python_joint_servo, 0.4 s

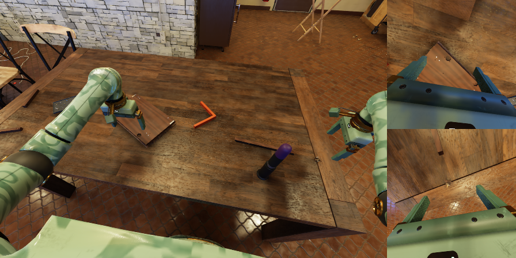R joints 45 28 -1 60 67 -124 130, 537 -461 877, 3 1 -100, 99 -16 3, 110. L joints 37 37 -25 91 95 -134 73, 485 336 894, 0 0 -100, -4 100 0, 110. Torso joints 367. Base. Camera 129 12 1396, 60 10 -79, 16 -99 0
right.servo_j([0.781, 0.493, -0.021, 1.054, 1.172, -2.173, 2.271])
right.gripper.move(0.110)
left.servo_j([0.652, 0.639, -0.431, 1.585, 1.654, -2.343, 1.278])
left.gripper.move(0.110)
torso.move(0.367)
base.move(0.000, 0.000, 0.000)

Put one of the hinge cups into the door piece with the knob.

right.servo_j([0.748, 0.468, 0.032, 1.036, 1.101, -2.142, 2.575])
left.servo_j([0.653, 0.638, -0.431, 1.584, 1.654, -2.342, 1.277])
